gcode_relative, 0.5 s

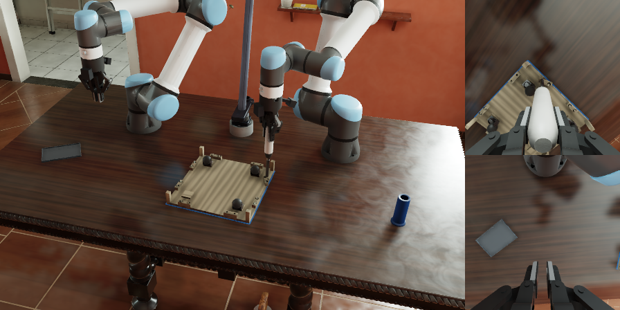R 330 -454 275, 0 0 -100, 9 100 0, 11. L 330 172 214, -1 0 -100, 77 64 -1, 29. Camera 1724 401 1075, -80 -20 -56, -25 97 1

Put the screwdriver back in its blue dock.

T2 G91 G1 X0.0 Y0.0 Z0.0 A0.0 B0.0 C0.0 S19.5
